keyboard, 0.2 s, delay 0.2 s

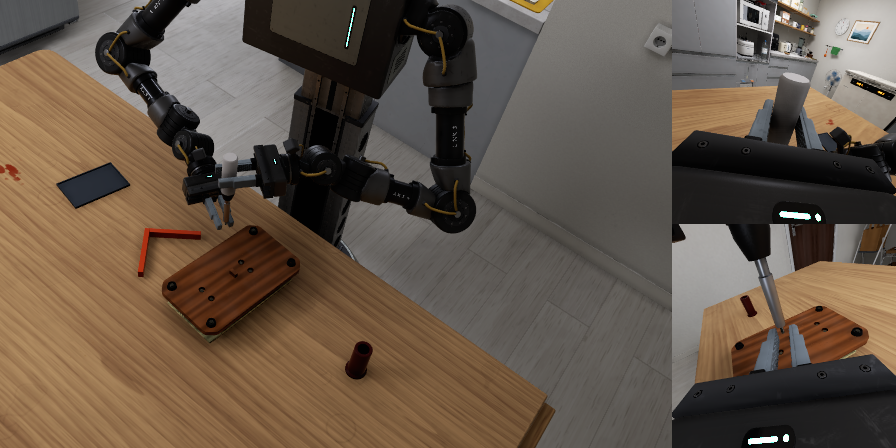R -62 1096 971, 45 21 -87, -89 0 -46, 16. L -69 945 960, -96 5 -28, -28 0 96, 30. Base. Camera 1250, 13 73 67, 99 -17 0

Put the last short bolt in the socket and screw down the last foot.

R> a9 f2 w17 e1 l1 L> x30
